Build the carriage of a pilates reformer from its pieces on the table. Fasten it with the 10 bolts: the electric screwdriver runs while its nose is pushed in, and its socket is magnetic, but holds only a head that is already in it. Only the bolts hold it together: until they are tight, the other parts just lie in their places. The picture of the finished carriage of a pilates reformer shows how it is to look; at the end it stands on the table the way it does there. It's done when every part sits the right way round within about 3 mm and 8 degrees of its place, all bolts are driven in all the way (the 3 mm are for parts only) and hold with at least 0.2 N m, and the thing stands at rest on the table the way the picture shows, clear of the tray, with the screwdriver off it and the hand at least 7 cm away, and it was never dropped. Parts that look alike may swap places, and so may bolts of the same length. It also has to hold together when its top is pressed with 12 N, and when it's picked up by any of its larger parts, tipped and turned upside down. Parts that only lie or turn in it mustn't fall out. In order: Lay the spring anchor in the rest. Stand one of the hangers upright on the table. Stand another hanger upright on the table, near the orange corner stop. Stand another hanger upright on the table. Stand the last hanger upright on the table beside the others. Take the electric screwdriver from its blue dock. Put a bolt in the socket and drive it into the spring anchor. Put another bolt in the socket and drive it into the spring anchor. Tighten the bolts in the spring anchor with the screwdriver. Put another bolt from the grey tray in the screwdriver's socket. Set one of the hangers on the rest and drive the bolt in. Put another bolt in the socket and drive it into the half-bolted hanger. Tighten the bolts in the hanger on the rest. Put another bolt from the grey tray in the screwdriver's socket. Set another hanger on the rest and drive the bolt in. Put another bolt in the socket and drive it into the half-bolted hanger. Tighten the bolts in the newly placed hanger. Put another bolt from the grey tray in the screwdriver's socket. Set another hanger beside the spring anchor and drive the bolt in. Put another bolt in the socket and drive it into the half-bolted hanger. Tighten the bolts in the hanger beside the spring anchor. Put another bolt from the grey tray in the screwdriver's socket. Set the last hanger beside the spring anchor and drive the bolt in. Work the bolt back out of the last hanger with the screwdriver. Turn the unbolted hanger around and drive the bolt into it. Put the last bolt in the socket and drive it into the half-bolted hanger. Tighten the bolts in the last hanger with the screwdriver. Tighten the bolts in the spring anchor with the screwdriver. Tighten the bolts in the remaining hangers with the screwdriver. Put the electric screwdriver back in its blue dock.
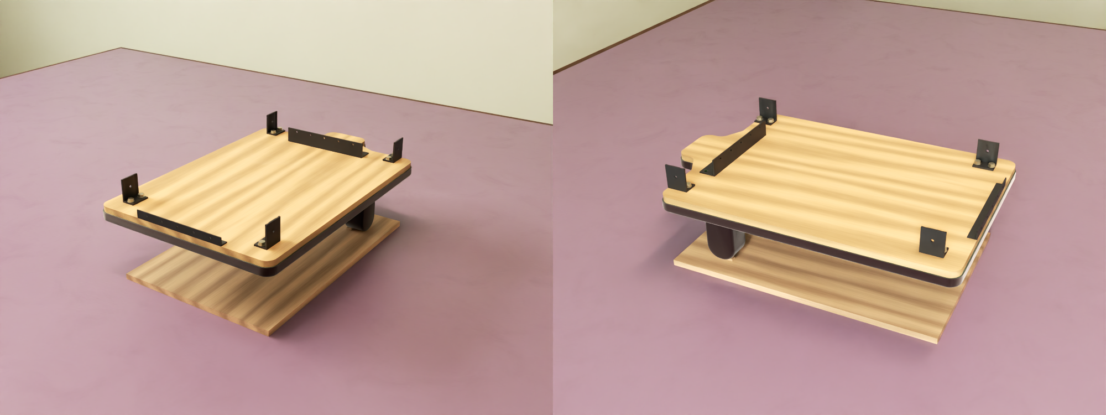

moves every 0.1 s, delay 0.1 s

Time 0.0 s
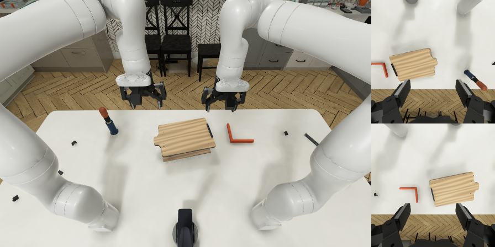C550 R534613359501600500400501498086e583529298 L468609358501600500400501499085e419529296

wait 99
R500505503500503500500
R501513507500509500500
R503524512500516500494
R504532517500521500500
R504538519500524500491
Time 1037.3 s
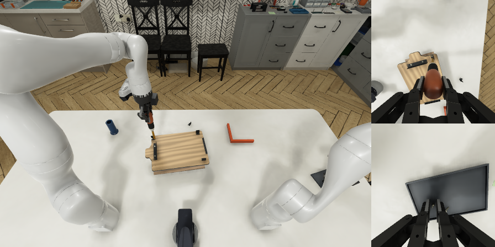C550 R673700324499600500600501506012e637551325 L461641374501600500514500599034e433532307

hold
hold
hold
hold
hold
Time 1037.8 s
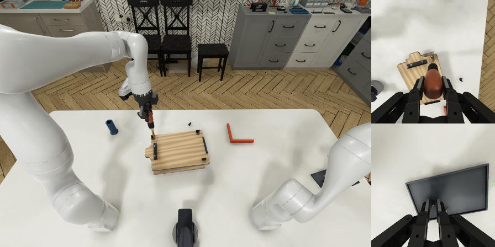C550 R673700324499600500600501506012e637551325 L461640375501600500514500599034e433532307

hold
hold
hold
hold
hold
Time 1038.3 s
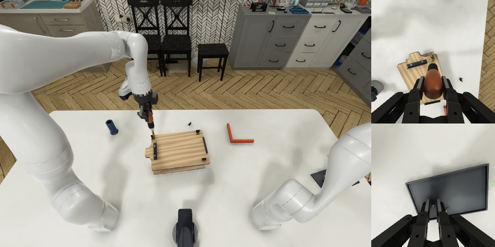C550 R673700324499600500600501506012e637551325 L461640375501600500514500599034e433532307

hold
hold
hold
hold
hold
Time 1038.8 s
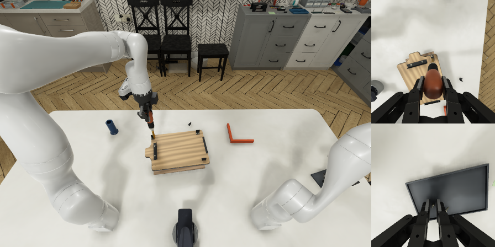C550 R673700324499600500600501506012e637551325 L461640375501600500514500599034e433532307

hold
hold
hold
hold
hold
hold
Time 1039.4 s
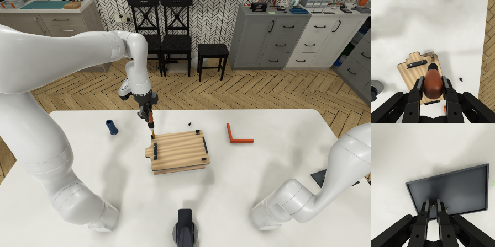C550 R673700324499600500600501506012e637551325 L461640375501600500514500599034e433532307

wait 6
L500502500
L501506500
L501508500
L501507500
hold
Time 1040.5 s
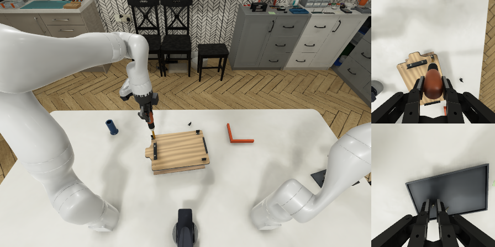C550 R673700324499600500600501506012e637551325 L461641375500600500514500599034e433532308

L500505499
L500503499
L499499499
L500497500
L500497500
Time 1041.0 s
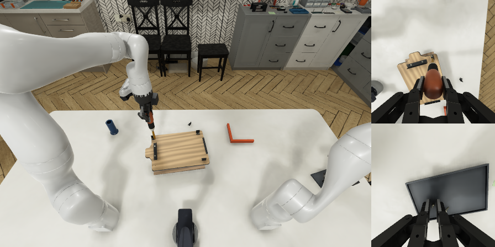C550 R673700324499600500600501506012e637551325 L461641375500600500514500599034e433532307

hold
hold
hold
hold
hold
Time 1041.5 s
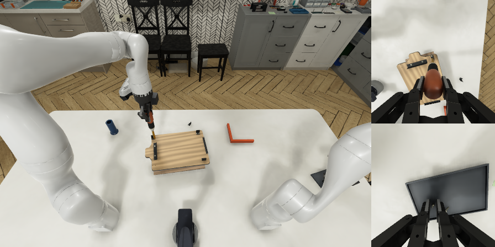C550 R673700324499600500600501506012e637551325 L461641375500600500514500599034e433532307

hold
hold
hold
hold
hold
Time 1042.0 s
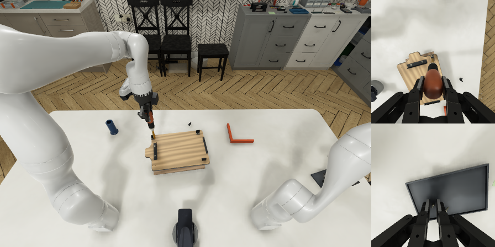C550 R673700324499600500600501506012e637551325 L461640375500600500514500599034e433532307

hold
hold
hold
hold
hold
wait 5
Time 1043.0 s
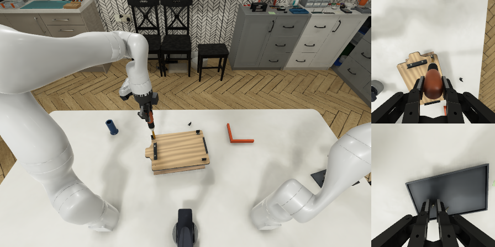C550 R673700324499600500600501506012e637551325 L461640375500600500514500599034e433532307

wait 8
L500503500
L500508500
L500509499
L500506499
L500501499
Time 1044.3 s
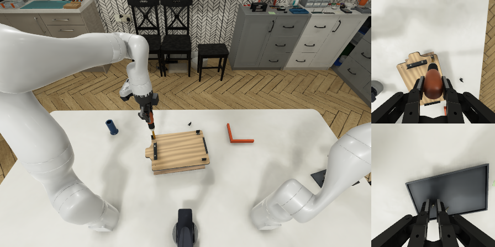C550 R673700324499600500600501506012e637551325 L461642375500600500514500599034e433532308

L499498500
L499497500
L500498500
hold
hold
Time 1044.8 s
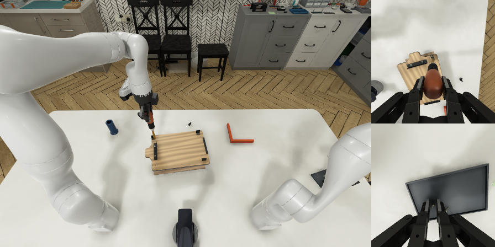C550 R673700324499600500600501506012e637551325 L461641374501600500514500599034e433532307

hold
hold
hold
hold
hold
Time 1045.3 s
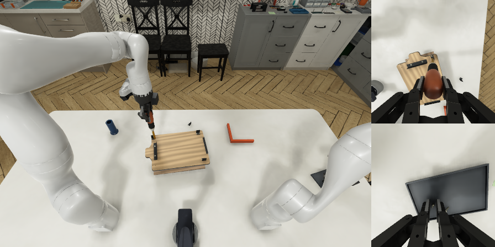C550 R673700324499600500600501506012e637551325 L461641374500600500514500599034e433532307

hold
hold
hold
hold
hold
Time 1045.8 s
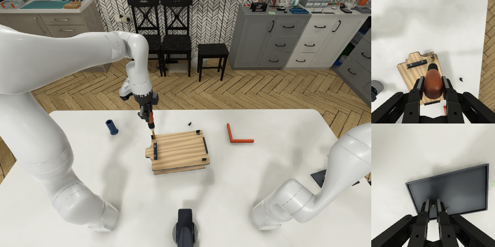C550 R673700324499600500600501506012e637551325 L461640374500600500514500599034e433532307

hold
hold
hold
hold
hold
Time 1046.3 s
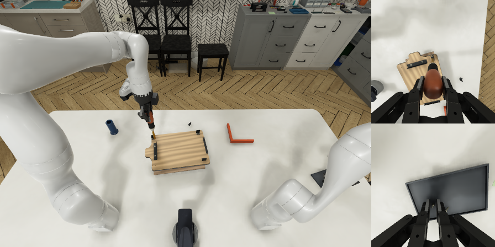C550 R673700324499600500600501506012e637551325 L461640374500600500514500599034e433532307

hold
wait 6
L500504500
L500507500
L500507500
L500504500
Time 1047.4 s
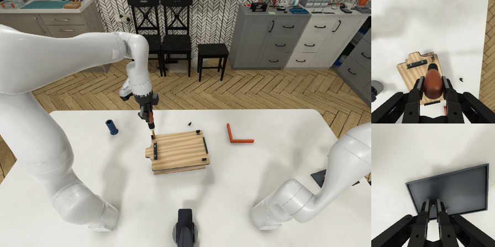C550 R673700324499600500600501506012e637551325 L461641375500600500514500599034e433532307

L500501500
L500498500
L500498500
L500498500
hold
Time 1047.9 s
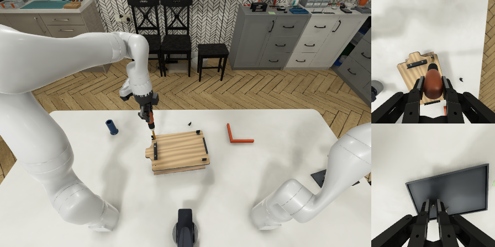C550 R673700324499600500600501506012e637551325 L461641374500600500514500599034e433532307

hold
hold
L500499500
hold
hold
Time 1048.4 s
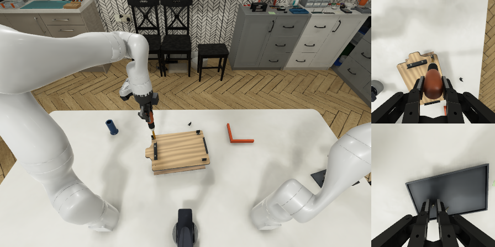C550 R673700324499600500600501506012e637551325 L461641374500600500514500599034e433532307

hold
hold
hold
hold
hold
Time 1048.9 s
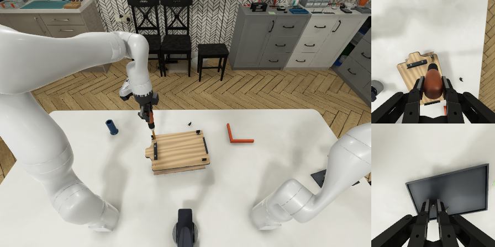C550 R673700324499600500600501506012e637551325 L461641374500600500514500599034e433532307

hold
hold
hold
hold
hold
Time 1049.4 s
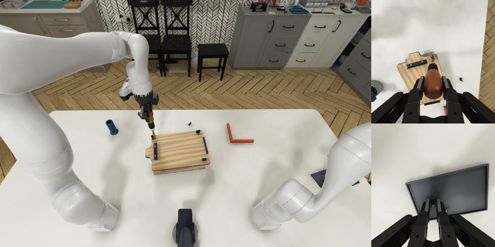C550 R673700324499600500600501506012e637551325 L461641374500600500514500599034e433532307

hold
hold
hold
hold
hold
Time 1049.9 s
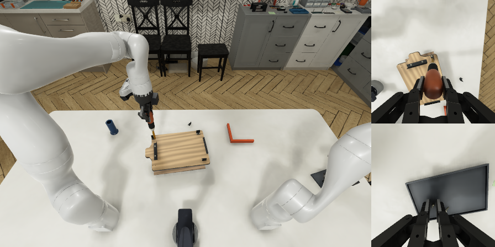C550 R673700324499600500600501506012e637551325 L461641374500600500514500599034e433532307

hold
hold
L500501500
L500506500
L501509500
L500504500
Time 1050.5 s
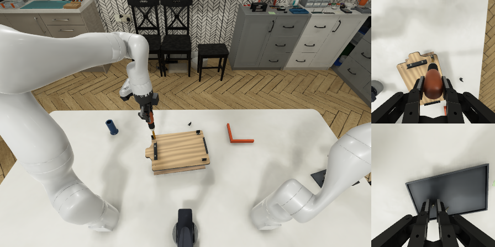C550 R673700324499600500600501506012e637551325 L461641374500600500514500599034e433532307

L500498500
L500497499
hold
L500499500
hold
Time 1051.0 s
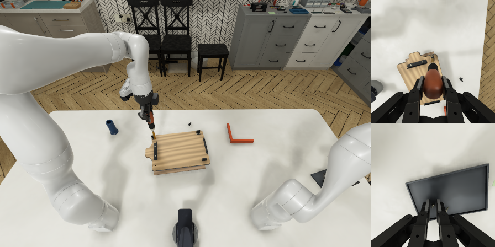C550 R673700324499600500600501506012e637551325 L461641374500600501514499599034e433532307

L500499500
hold
hold
hold
hold
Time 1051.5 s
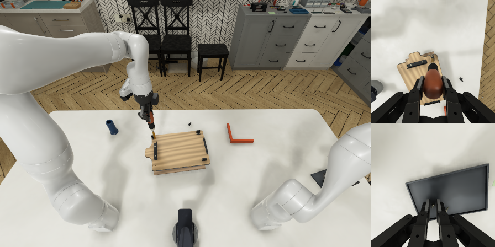C550 R673700324499600500600501506012e637551325 L461641374500600500514500599034e433532307

hold
hold
hold
hold
hold
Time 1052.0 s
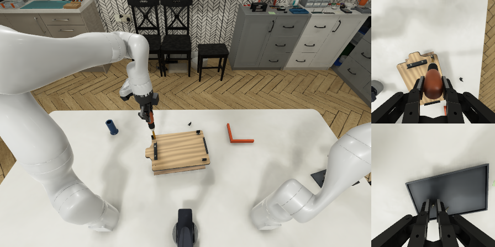C550 R673700324499600500600501506012e637551325 L461641374500600500514500599034e433532307

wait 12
L500502500
L500508500
hold
L500501500
L500497500
L500497500
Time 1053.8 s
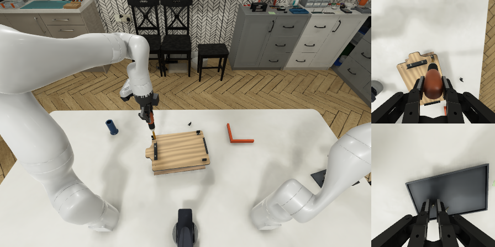C550 R673700324499600500600501506012e637551325 L461641374500600500514500599034e433532307

L500498500
hold
hold
hold
hold
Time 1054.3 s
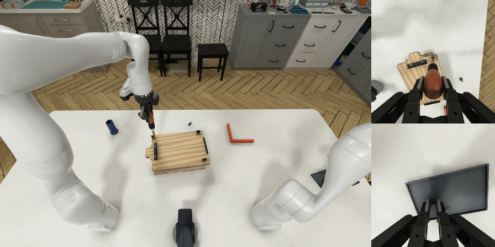C550 R673700324499600500600501506012e637551325 L461641374500600500514500599034e433532307

hold
hold
hold
hold
hold
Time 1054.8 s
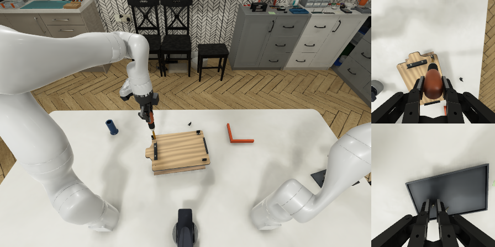C550 R673700324499600500600501506012e637551325 L461641374500600500514500599034e433532307

hold
hold
hold
hold
hold
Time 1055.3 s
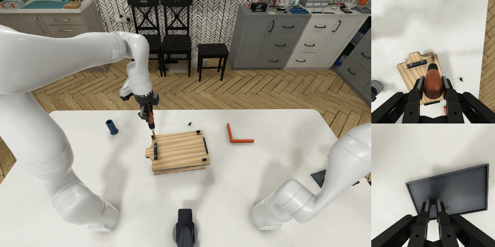C550 R673700324499600500600501506012e637551325 L461641374500600500514500599034e433532307

hold
hold
hold
hold
hold
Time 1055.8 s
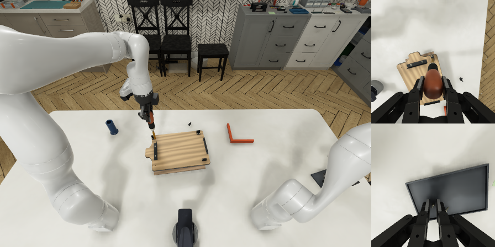C550 R673700324499600500600501506012e637551325 L461641374500600500514500599034e433532307

hold
hold
hold
hold
L500502500
L500508500
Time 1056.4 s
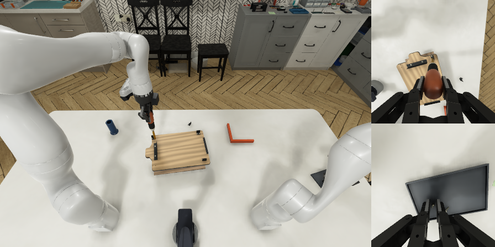C550 R673700324499600500600501506012e637551325 L461641374500600500514500599034e433532307

L500507500
L500499499
L500495499
L500498500
L501497500
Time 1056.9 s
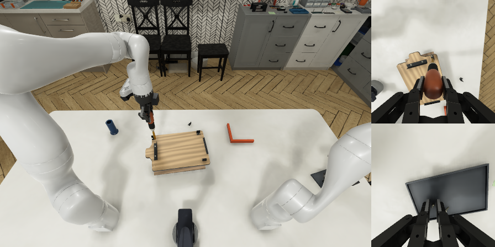C550 R673700324499600500600501506012e637551325 L461641374500600500514500599034e433532307

hold
hold
L500498500
hold
hold
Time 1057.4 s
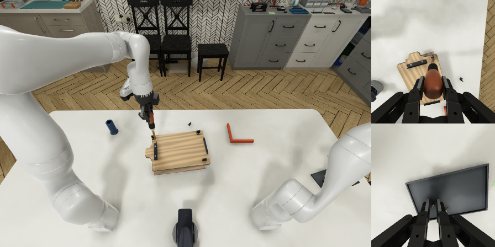C550 R673700324499600500600501506012e637551325 L462641374500600500514500599034e433532307

hold
hold
hold
hold
hold
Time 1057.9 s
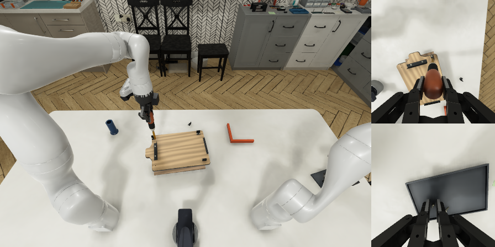C550 R673700324499600500600501506012e637551325 L462641374500600500514500599034e433532307

hold
hold
hold
hold
hold
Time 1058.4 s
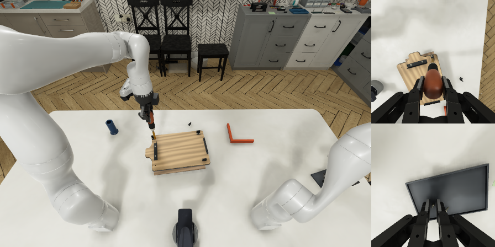C550 R673700324499600500600501506012e637551325 L462641374500600500514500599034e433532307

hold
hold
hold
hold
hold
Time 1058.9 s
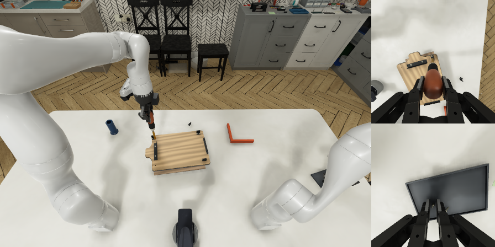C550 R673700324499600500600501506012e637551325 L462641374500600500514500599034e433532307

hold
hold
hold
L500503500
L500508500
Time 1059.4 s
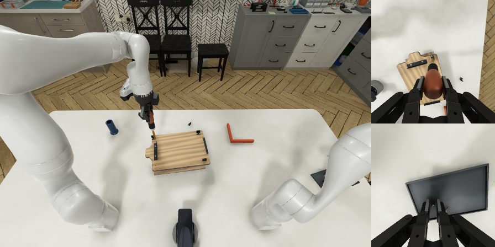C550 R673700324499600500600501506012e637551325 L462641374500600500514500599034e433532307

L500506500
L499499500
L499497500
L499498499
hold
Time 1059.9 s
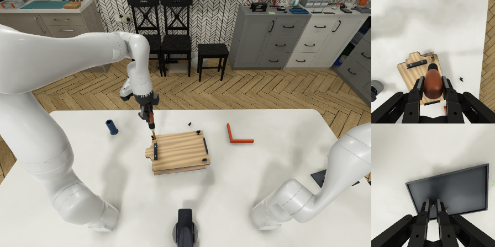C550 R673700324499600500600501506012e637551325 L461641374500600500514500599034e433532307

L500498500
hold
hold
hold
hold
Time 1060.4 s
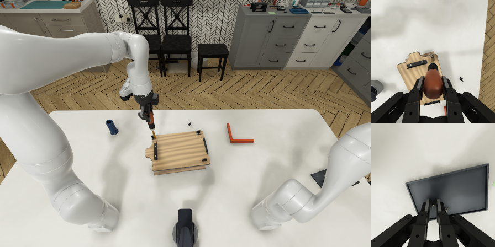C550 R673700324499600500600501506012e637551325 L461641374500600500514500599034e433532307

hold
hold
hold
hold
hold
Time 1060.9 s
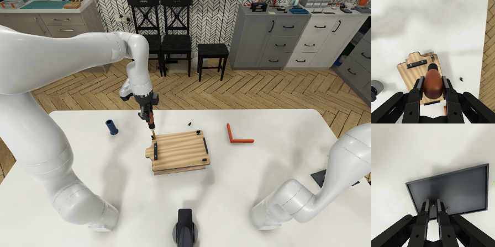C550 R673700324499600500600501506012e637551325 L461641374500600500514500599034e433532307

hold
hold
hold
hold
hold
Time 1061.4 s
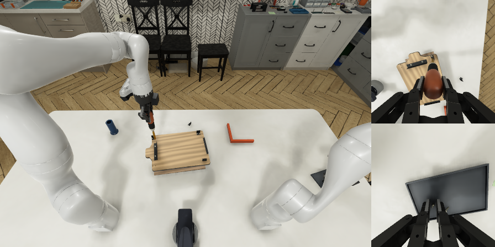C550 R673700324499600500600501506012e637551325 L461641374500600500514500599034e433532307

hold
hold
hold
hold
hold
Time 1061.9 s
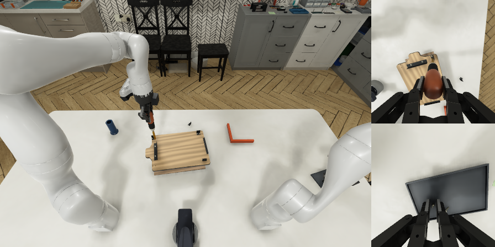C550 R673700324499600500600501506012e637551325 L461641374500600500514500599034e433532307

hold
hold
hold
L500503500
L500508500
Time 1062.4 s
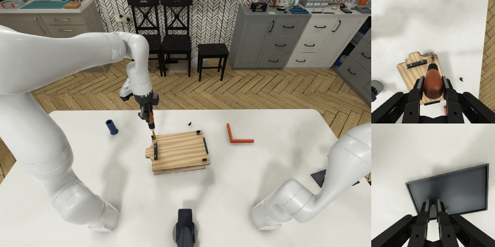C550 R673700324499600500600501506012e637551325 L461641374500600500514500599034e433532307

L500505500
L500499500
L500497500
L500498500
L500498500
